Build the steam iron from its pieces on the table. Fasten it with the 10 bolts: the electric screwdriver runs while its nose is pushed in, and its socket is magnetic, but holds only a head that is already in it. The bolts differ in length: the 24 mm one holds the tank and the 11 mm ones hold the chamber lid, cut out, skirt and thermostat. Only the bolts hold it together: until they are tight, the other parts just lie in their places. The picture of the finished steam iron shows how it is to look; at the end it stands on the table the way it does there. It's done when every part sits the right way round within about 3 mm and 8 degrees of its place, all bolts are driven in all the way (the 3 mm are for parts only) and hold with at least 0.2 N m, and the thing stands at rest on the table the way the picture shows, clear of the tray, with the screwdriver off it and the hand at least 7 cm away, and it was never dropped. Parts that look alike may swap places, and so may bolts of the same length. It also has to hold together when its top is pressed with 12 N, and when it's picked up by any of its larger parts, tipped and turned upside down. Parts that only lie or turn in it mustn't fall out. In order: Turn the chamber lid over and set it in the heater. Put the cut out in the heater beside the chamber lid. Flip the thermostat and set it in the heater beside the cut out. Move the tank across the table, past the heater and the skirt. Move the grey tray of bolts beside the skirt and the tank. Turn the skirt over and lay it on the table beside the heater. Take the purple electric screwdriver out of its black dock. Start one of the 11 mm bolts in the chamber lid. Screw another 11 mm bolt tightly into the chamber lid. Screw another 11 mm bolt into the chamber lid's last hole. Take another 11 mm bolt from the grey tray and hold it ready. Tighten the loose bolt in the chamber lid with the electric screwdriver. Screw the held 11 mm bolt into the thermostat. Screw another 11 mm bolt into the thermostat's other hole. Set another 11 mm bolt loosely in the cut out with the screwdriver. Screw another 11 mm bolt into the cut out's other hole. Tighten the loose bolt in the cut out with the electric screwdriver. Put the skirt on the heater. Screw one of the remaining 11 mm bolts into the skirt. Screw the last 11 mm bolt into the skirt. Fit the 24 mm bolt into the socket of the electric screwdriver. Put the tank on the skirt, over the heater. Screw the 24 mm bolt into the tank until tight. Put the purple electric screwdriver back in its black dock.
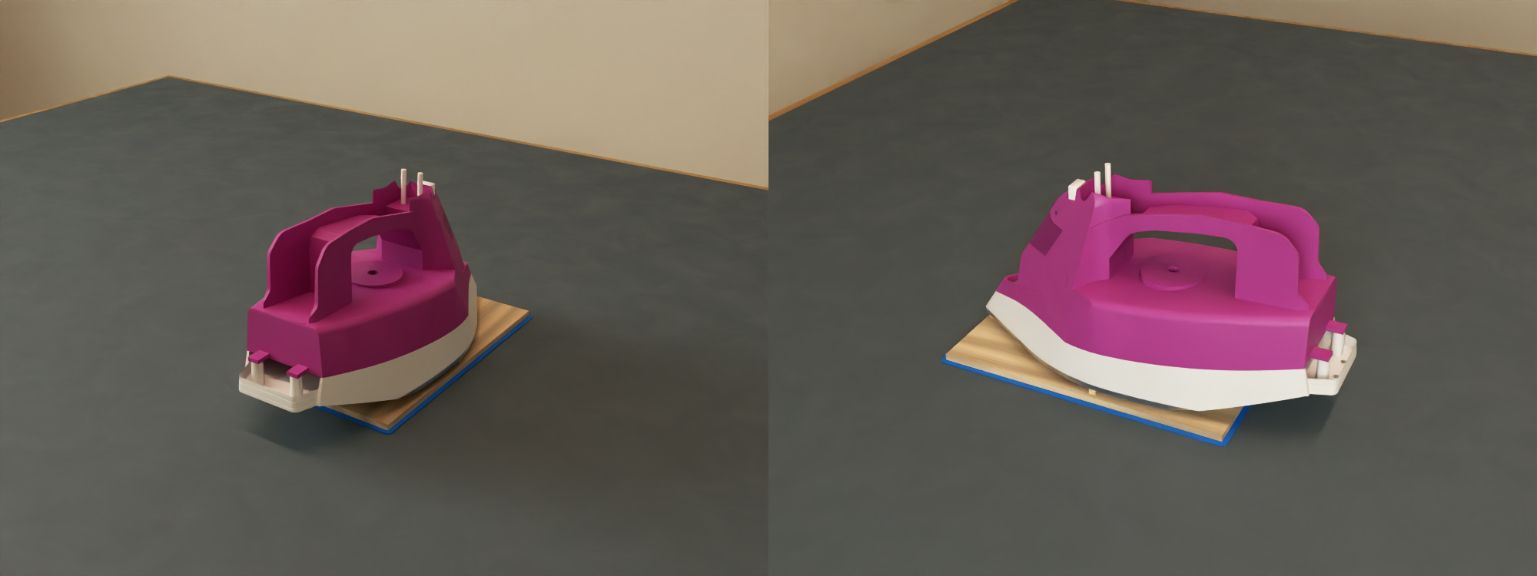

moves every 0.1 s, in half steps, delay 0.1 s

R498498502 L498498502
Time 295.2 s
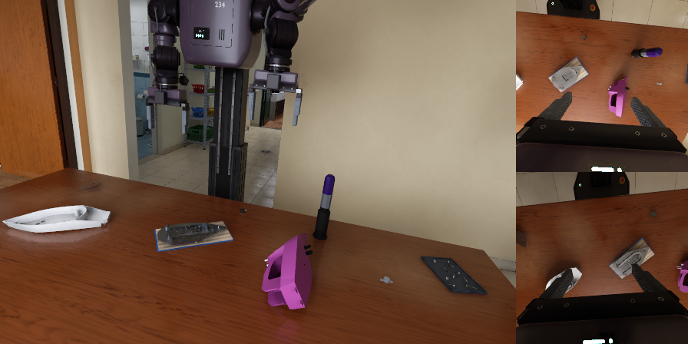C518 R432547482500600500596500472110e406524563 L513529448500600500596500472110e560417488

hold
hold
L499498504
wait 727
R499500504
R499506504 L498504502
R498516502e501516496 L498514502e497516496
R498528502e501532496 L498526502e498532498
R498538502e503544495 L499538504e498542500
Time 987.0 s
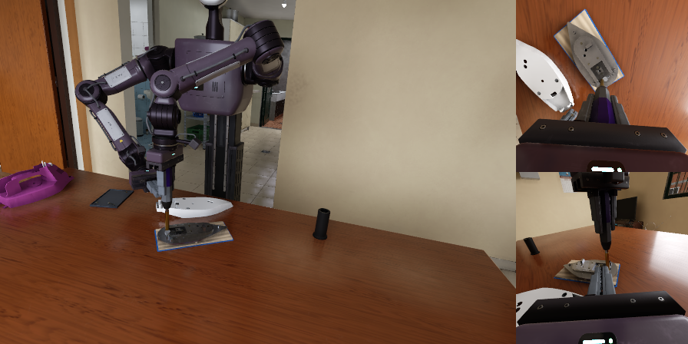C518 R429596465561518423422500438002e340531545 L442584443500600500472500404029e503477467

hold
hold
hold
hold
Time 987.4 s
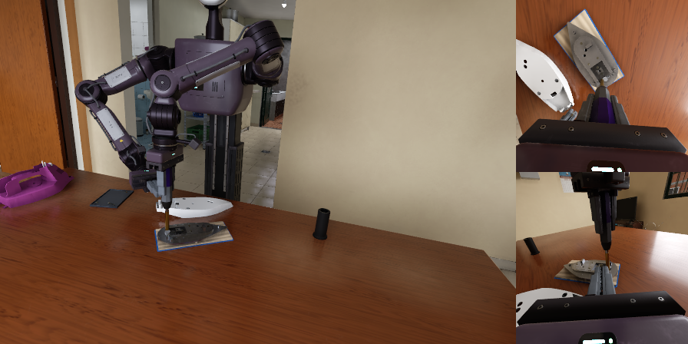C518 R429596465561518423422500438002e340531545 L442584443500600500472500404029e503478467

hold
hold
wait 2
L502502502
L502492502
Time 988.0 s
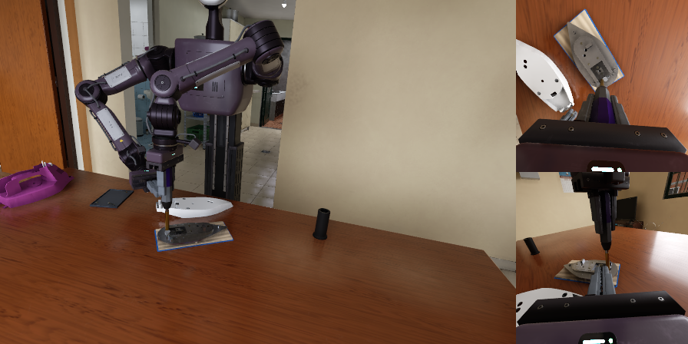C518 R429596465561518423422500438002e340531545 L442584443500600500472500404029e503478467

L502480502
L501464504
L496448513
L484440534
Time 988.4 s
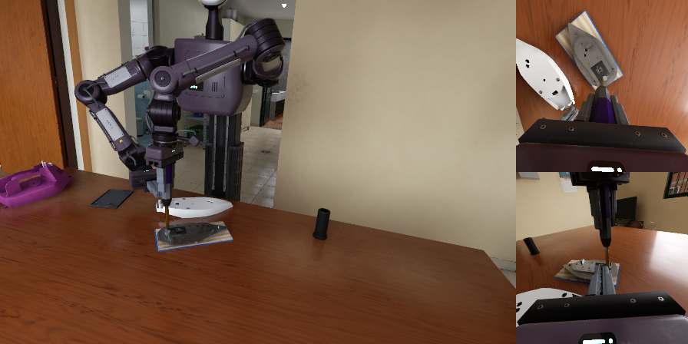C518 R429596464561518423422500438002e340531545 L441580443500600500472500404029e504475467

L471434554e488466514
R500500502 L462432566
L461432568
L466436561
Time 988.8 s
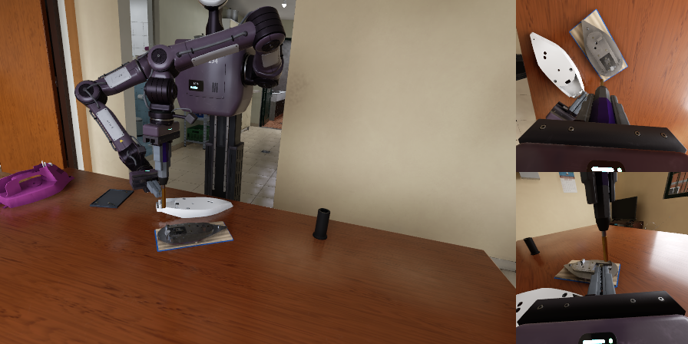C518 R429596465561518423422500438002e340531545 L436567453500600500472500404029e503468470

L473446552
L481460537
L489474526
L496488513
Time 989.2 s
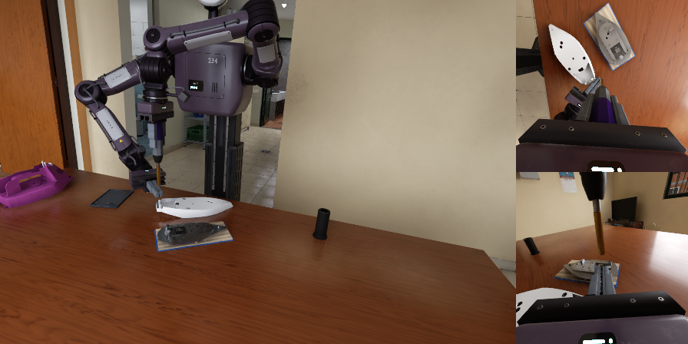C518 R429596465561518423422500438002e340531545 L429555464500600500472500404029e500463472

hold
L502498502
Le496494503
hold
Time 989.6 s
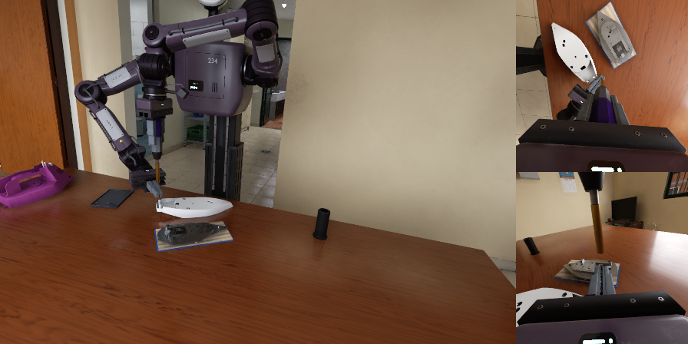C518 R429596465561518423422500438002e340531545 L428554466500600500472500404029e499462473

hold
hold
R502498502500500500509
hold
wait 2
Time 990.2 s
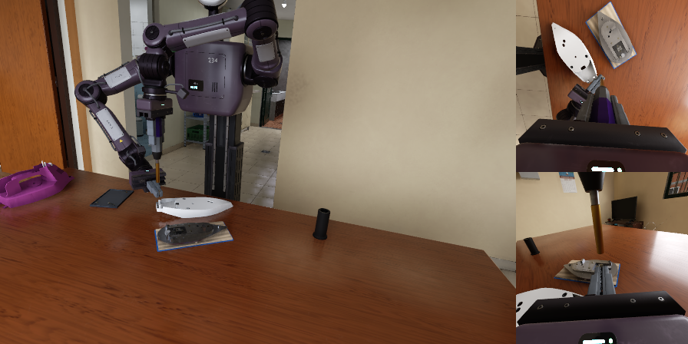C518 R429596465561518423422501438002e340531545 L428554466500600500472500404029e499461473

hold
R502500502500500500509
hold
R502498502500500500509
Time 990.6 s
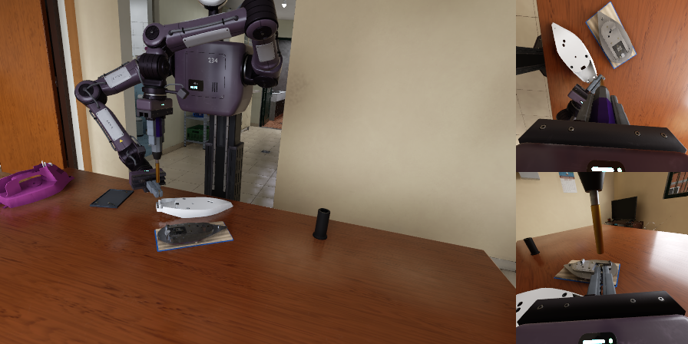C518 R429596465561518423422501438003e340531545 L428554466500600500472500404029e499461473

hold
hold
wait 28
L506506499
L508520499
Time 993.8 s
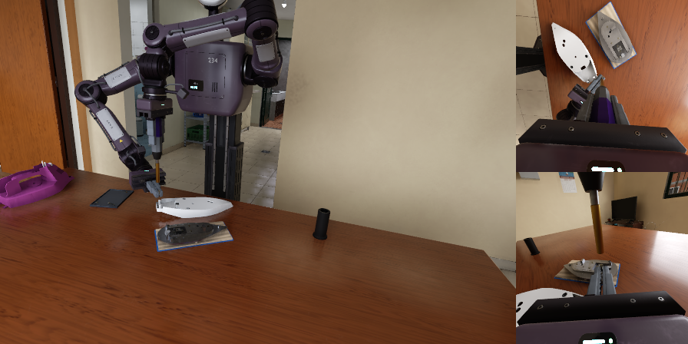C518 R429596465561518423422501438003e340531545 L428554466500600500472500404029e499461473

L508526499
L508520499
L506510499
L504506501
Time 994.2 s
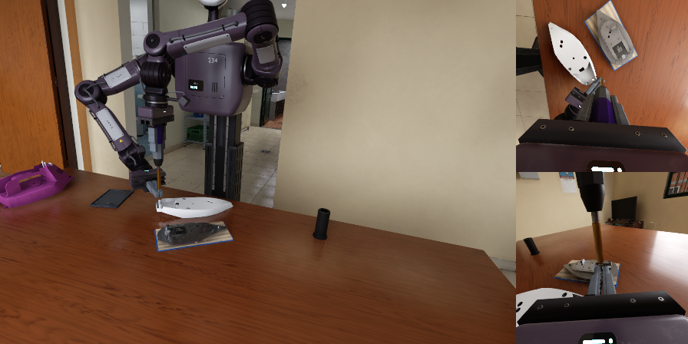C518 R429596465561518423422501438003e340531545 L429560465500600500472500404029e499464472

R502498502 L502504502
L502504502
L502504502
L504506501
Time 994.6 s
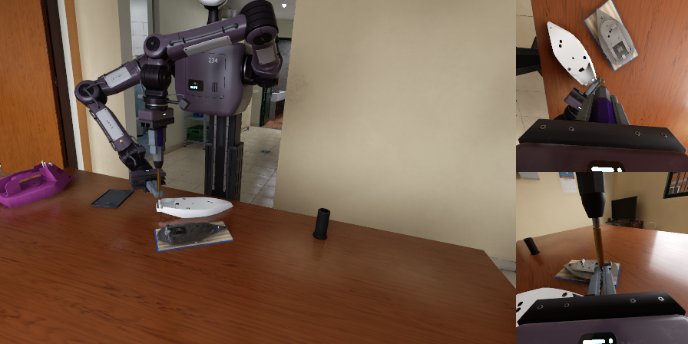C518 R429597465561519423422501438003e340531545 L429561465500600500472500404029e499465471

R504496499496500497500
R504494499489500493500
R504494499487500492500
R502494500485500490509
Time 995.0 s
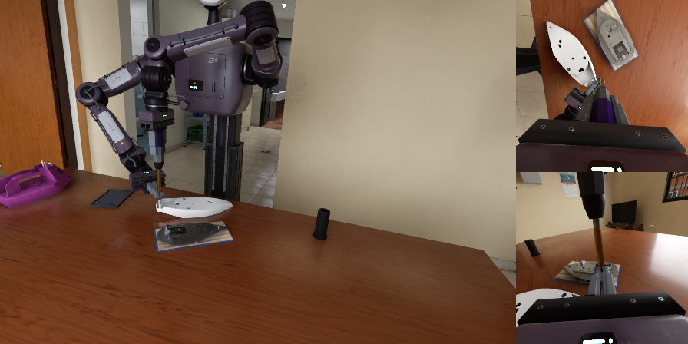C518 R429597464562514422422500438003e341533545 L429562465500600500472500404029e499466471

R502494500487500490500
R504494501487500490500
R504494501489500493500
R502496502
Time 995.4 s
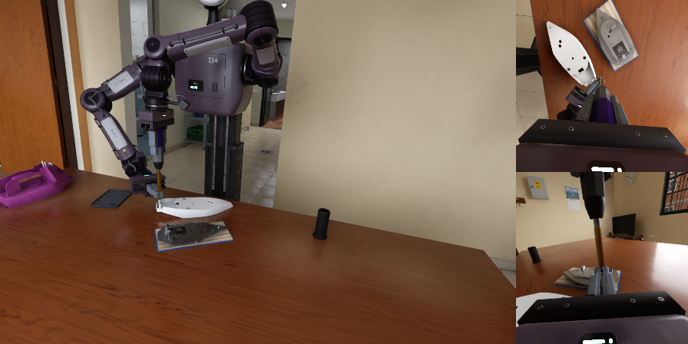C518 R429597464562502422422500438003e344538545 L429562465500600500472500404029e499466471

hold
R502496502500500498500
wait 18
L502502502
L502506502
L502508502
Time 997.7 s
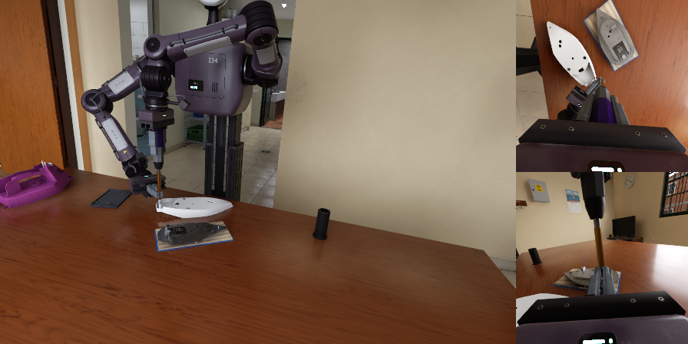C518 R429596464562501422422500438003e345539545 L429562465500600500472500404029e499466471

hold
hold
hold
R502496502
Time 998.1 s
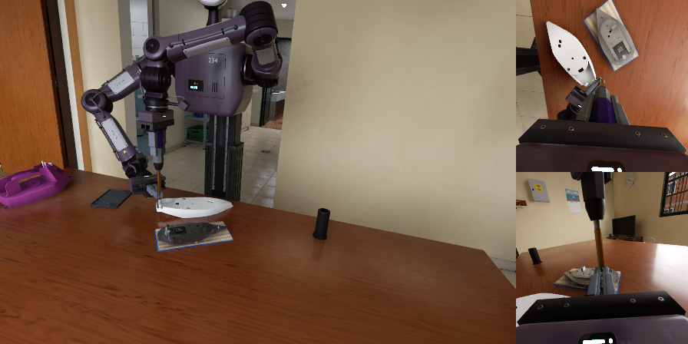C518 R429597464562501422422500438003e345539545 L429563465500600500472500404029e499466471

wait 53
L503500504
R502496502498500500514 L503496504
R502496502498500500513
L504498501
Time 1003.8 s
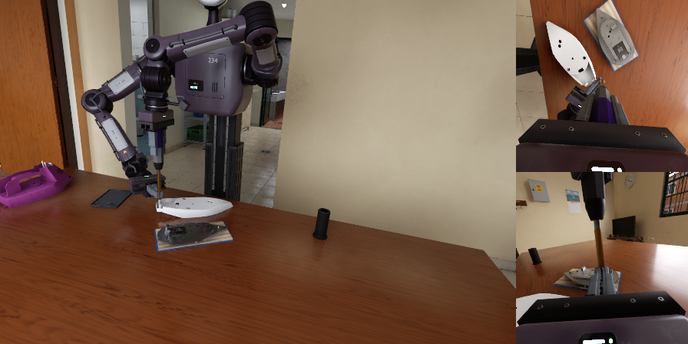C518 R429596464562501422422500438003e345539545 L429562465500600500472500404029e499466471

hold
hold
R494504513 L500492502
R483506526 L500488502
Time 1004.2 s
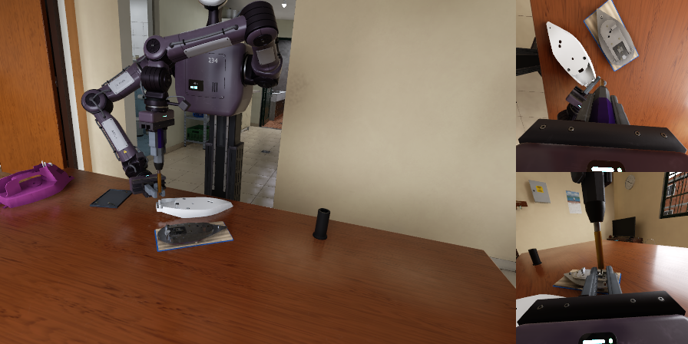C518 R430596464562500422422500438016e345539545 L429562465500600500472500404029e499466471

R480508531 L503486504
R481506527 L502488502
R475500522509492509500 L509496489
R464494519519482522500e448420503 L518506471
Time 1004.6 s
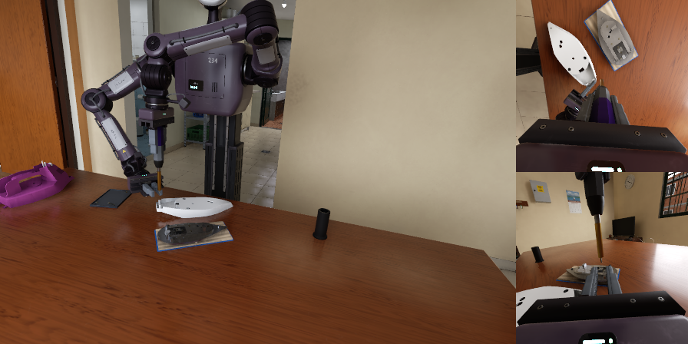C518 R425598470562500422422500438016e343538549 L429561465500600500472500404029e499465471

R447488523529472532500 L530516452
R434484531536464540500 L536522441e515508494
R424480538536460546500 L538522436
R421480541535460550500 L540522434
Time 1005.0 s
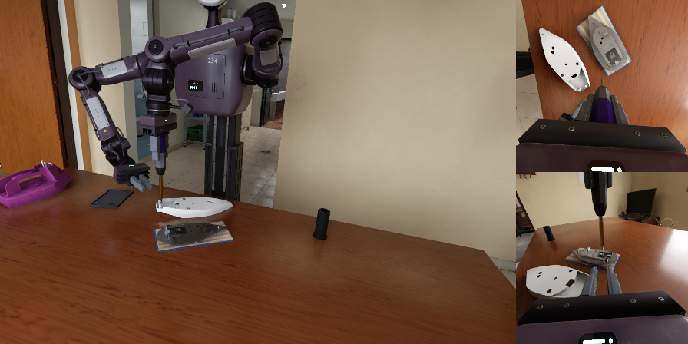C518 R414596475573529438435498424016e331515553 L434564455500600501472500404029e503467470

R419478541533460554500 L540524436
R411476540530456560500 L535530443
R399474542527454567500 L528536454
R388470541522452574500e503456479 L517534474
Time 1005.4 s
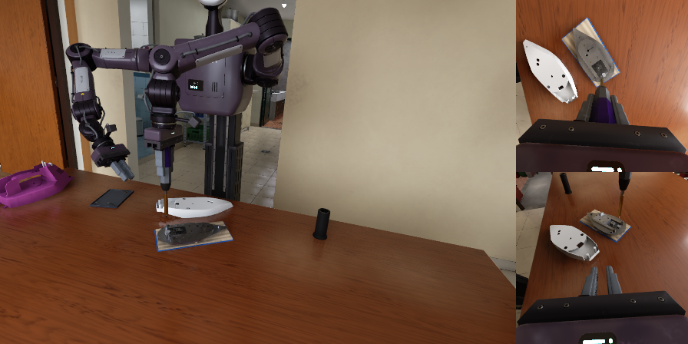C518 R396591483566569471462497407016e327496560 L442570441500600501472500404029e506470469

R385468542516452575500e505476475 L507528493e489516495
R390466541510454571500 L503514504
R402466533505458564500 L501500504
R427474524501468550500
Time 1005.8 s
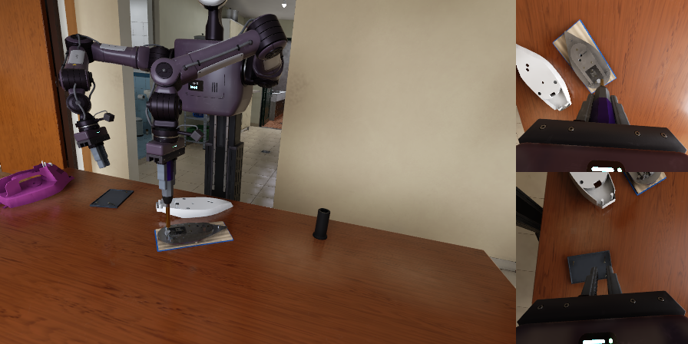C518 R371585492527596497497497400016e327489558 L444577437500600500472500404029e505473467

R452482515501478534500
R475490507501488520500
R492496503501496508500
hold
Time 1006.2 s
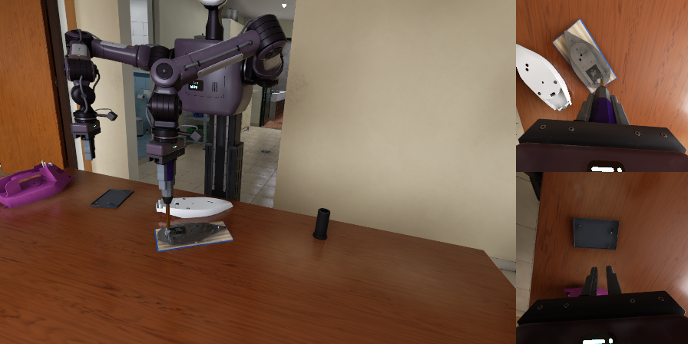C518 R360581495500600499515499401016e328486557 L444577437500600500472500404029e505474467

R502498502
hold
hold
hold
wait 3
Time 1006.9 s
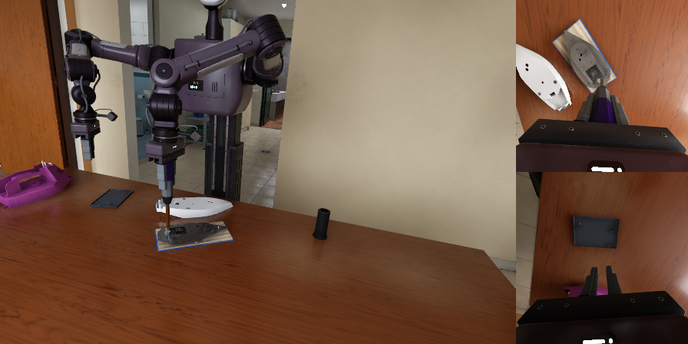C518 R359581495500600500515500401016e328485557 L444577437500600500472500404029e505474467

hold
hold
hold
hold
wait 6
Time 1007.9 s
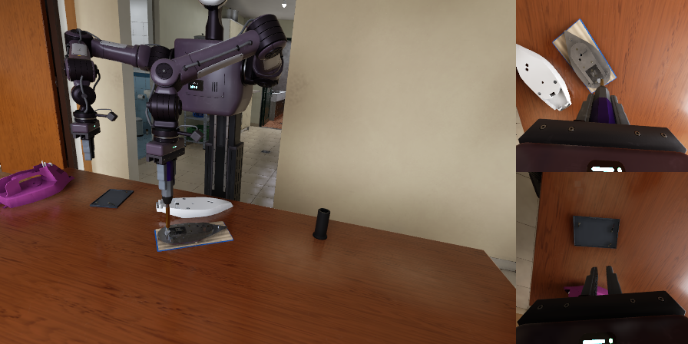C518 R359581495500600500515500401016e328485557 L444577437500600500472500404029e505474467

hold
hold
hold
hold
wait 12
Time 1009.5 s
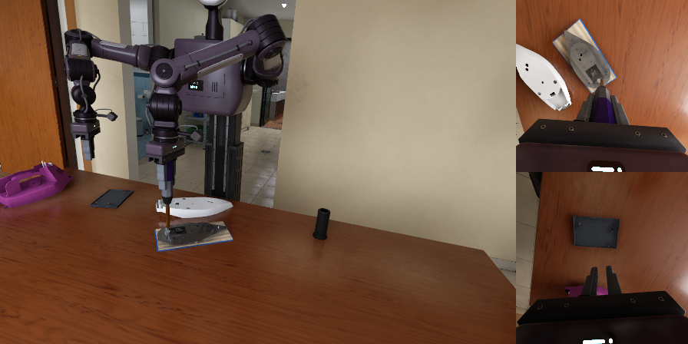C518 R359581495500600500515500401016e328485557 L444577437500600500472500404029e505474467

hold
hold
hold
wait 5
L502506502
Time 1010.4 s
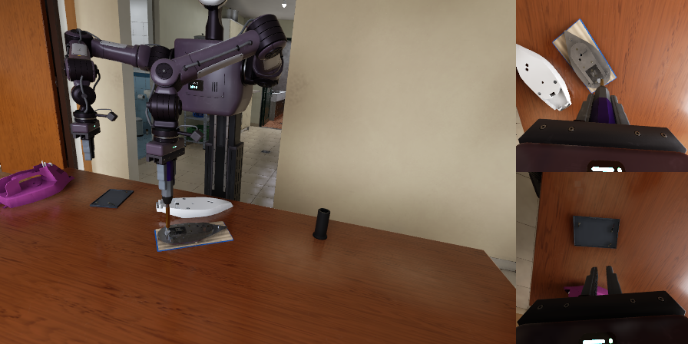C518 R359581495500600500515500401016e328485557 L444577437500600500472500404029e505474467

L502516502
L503516504
L503508504
L503504504
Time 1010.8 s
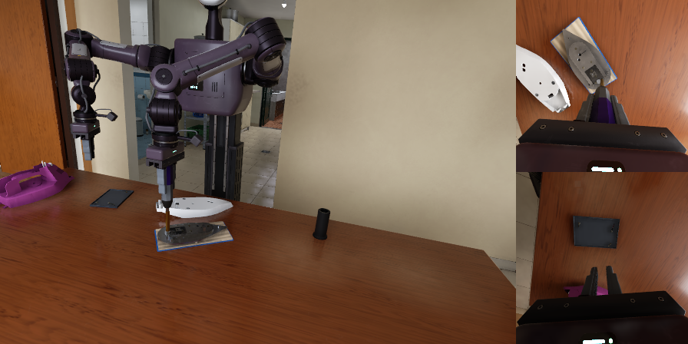C518 R359581495500600500515500401016e328485557 L444581438500600500472500404029e504476467

L502504502
L502502502
L502502502
hold
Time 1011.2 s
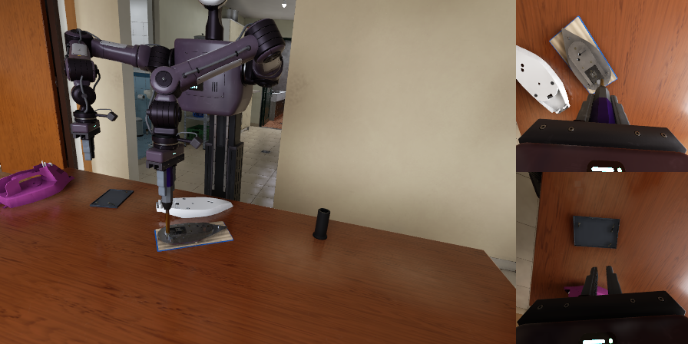C518 R359581495500600500515500401016e328485557 L444582438500600500472500404029e504477467

hold
hold
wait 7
L503496504
L504496503
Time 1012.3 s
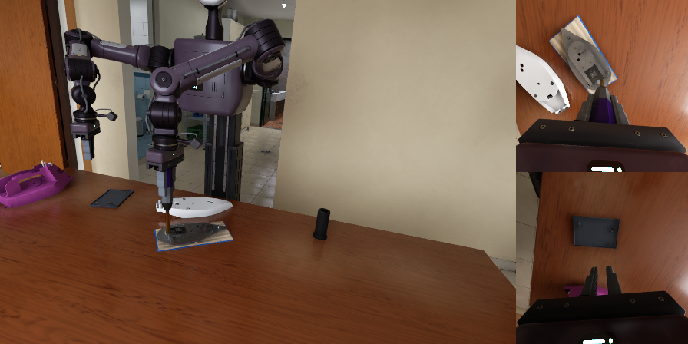C518 R359581495500600500515500401016e328485557 L444582438500600500472500404029e504477467

hold
hold
hold
hold
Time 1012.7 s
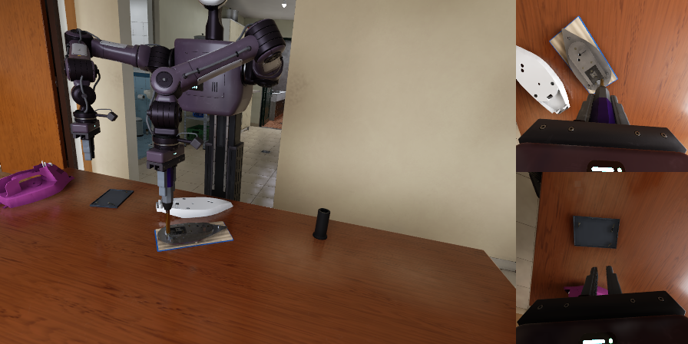C518 R359581495500600500515500401016e328485557 L444582438500600500472500404029e504477467

hold
hold
hold
hold
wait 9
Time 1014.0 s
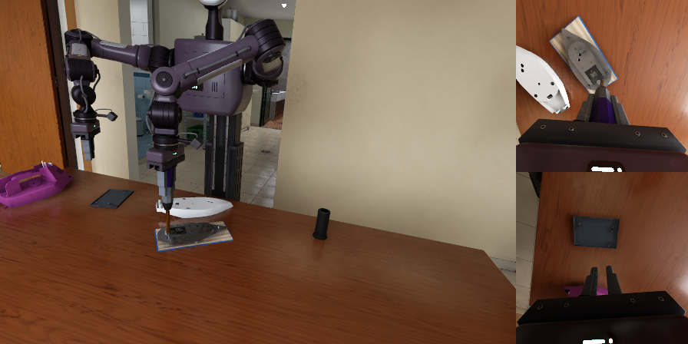C518 R359581495500600500515500401016e328485557 L444582438500600500472500404029e504477467

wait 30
L504498501
L504500501
L504502503
L502502502
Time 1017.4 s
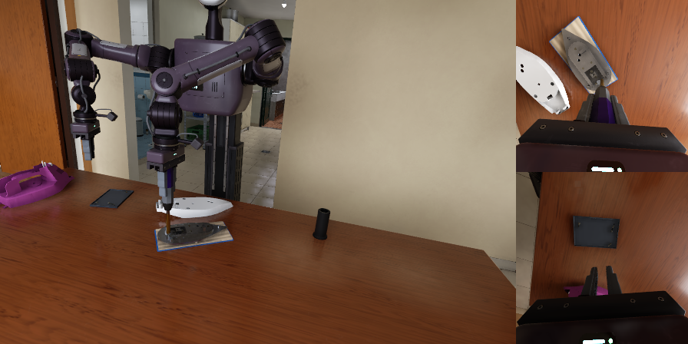C518 R359581495500600500515500401016e328485557 L444583438500600500472500404029e504477467

L502500502
L502500502
L502500502
hold
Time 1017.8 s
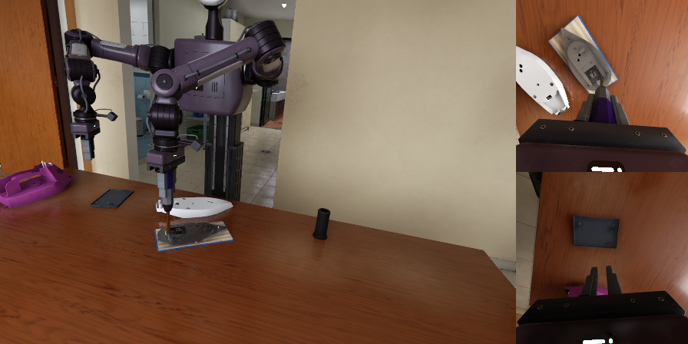C518 R359581495500600500515500401016e328485557 L444583438500600500472500404029e504477467

hold
hold
hold
hold
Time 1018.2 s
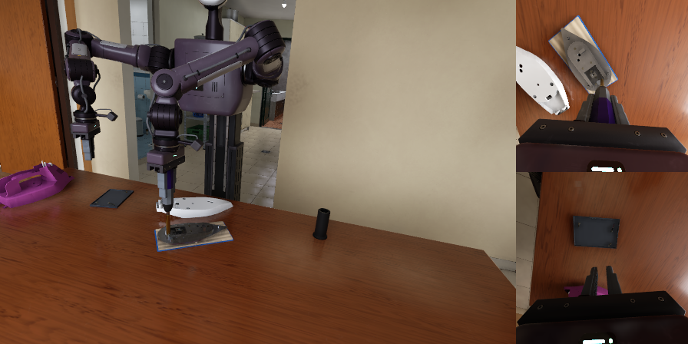C518 R359581495500600500515500401016e328485556 L444583438500600500472500404029e504477467

hold
hold
hold
hold
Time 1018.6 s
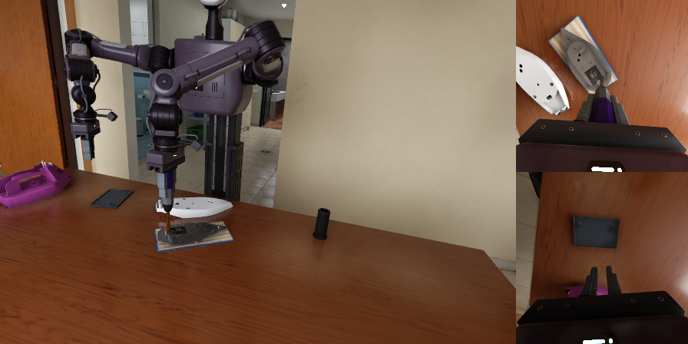C518 R359581495500600500515500401016e328485556 L444583438500600500472500404029e504478467

L502502502
L502504502
L502506502
L504506501
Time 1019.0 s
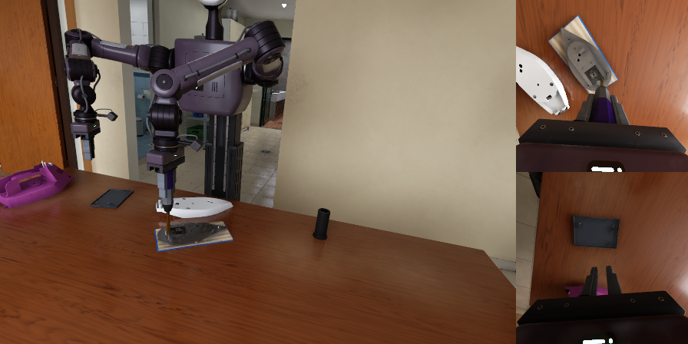C518 R359581495500600500515500401016e328485556 L444583438500600500472500404029e504478467

L504506501
L502506502
L502506502
hold
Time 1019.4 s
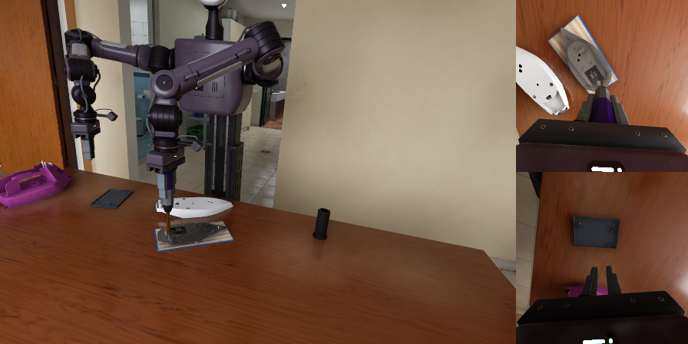C518 R359581495500600500515500401016e328485556 L444584438500600500472500404029e504478466

hold
L503506504
hold
L502506502
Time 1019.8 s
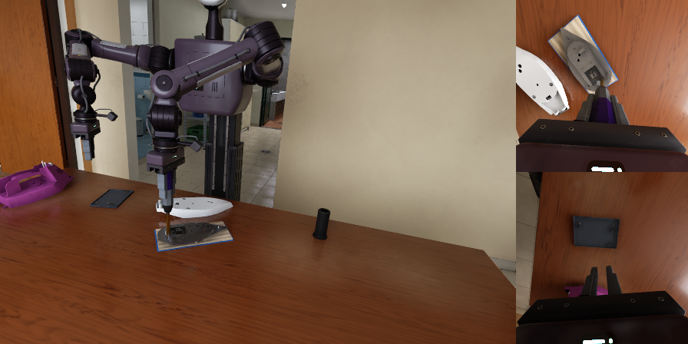C518 R359581495500600500515500401016e328485556 L444584438500600500472500404029e504478466

L502506502
hold
hold
hold
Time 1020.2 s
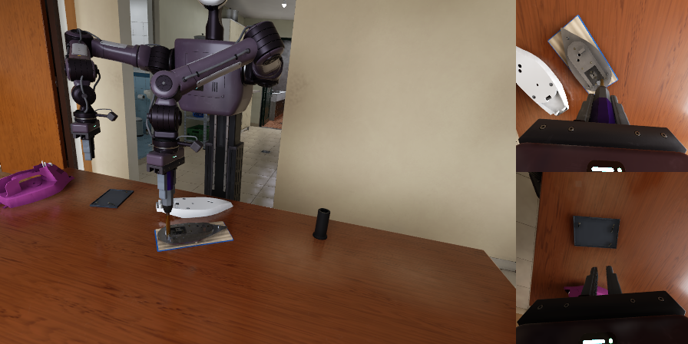C518 R359581495500600500515500401016e328485556 L444584438500600500472500404029e503478466

hold
L504506503
hold
L502506502
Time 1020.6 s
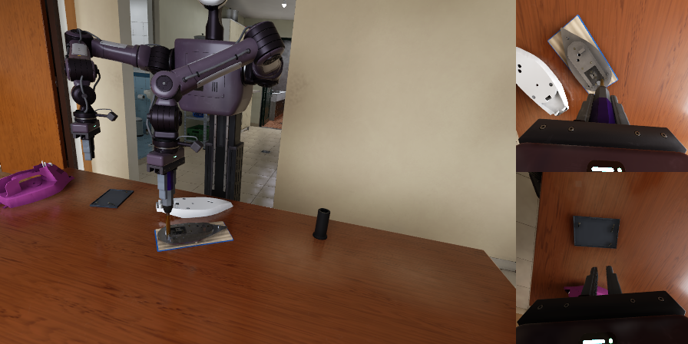C518 R359581495500600500515500401016e328485556 L444584438500600500472500404029e504478466

L502506502
hold
hold
L502508502
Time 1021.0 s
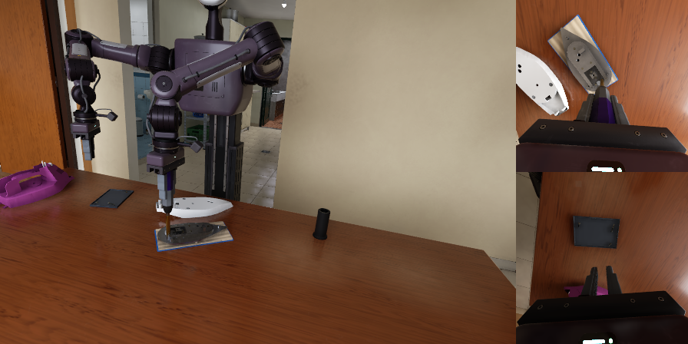C518 R359581495500600500515500401016e328485556 L444584438500600500472500404029e504478466

hold
hold
hold
hold
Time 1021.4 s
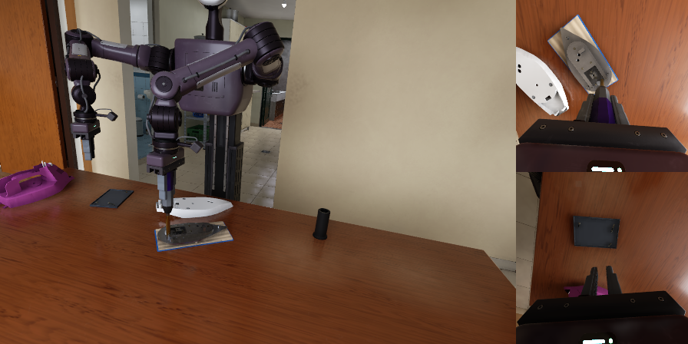C518 R359581495500600500515500401016e328485556 L444585438500600500472500404029e503479466

L503506504
hold
hold
hold
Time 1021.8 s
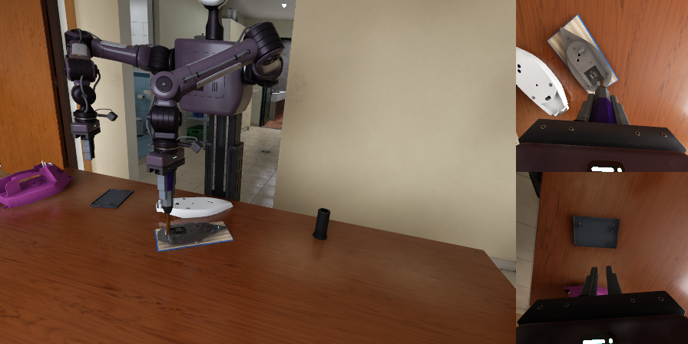C518 R359581495500600500515500401016e328485556 L444585438500600500472500404029e503479466

L502508502
hold
hold
hold
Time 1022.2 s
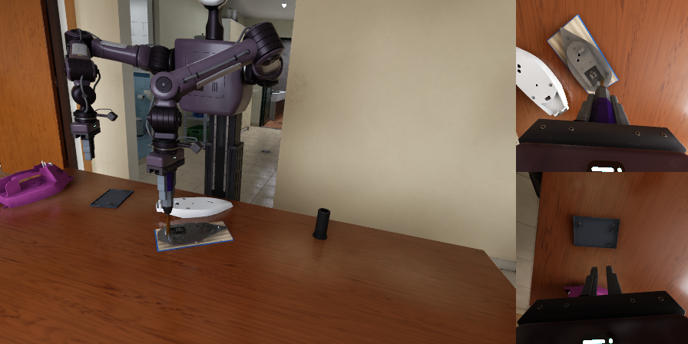C518 R359581495500600500515500401016e328485556 L444585438500600500472500404029e503479466

hold
hold
hold
hold
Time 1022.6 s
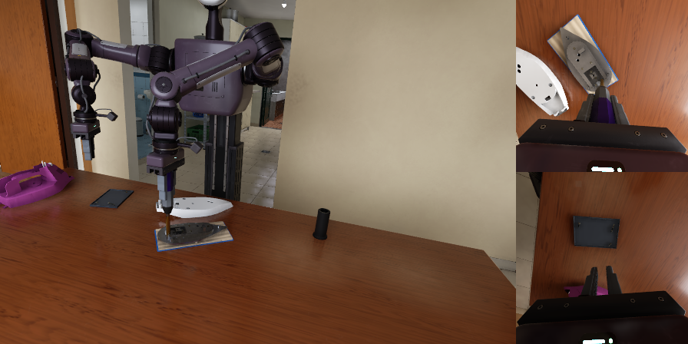C518 R359581495500600500515500401016e328485556 L444585438500600500472500404029e503479466

L504506503
hold
hold
hold
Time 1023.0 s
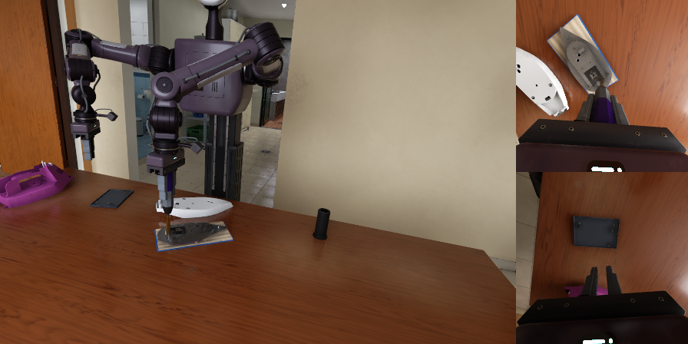C518 R359581495500600500515500401016e328485556 L444585438500600500472500404029e504479466

hold
hold
hold
hold
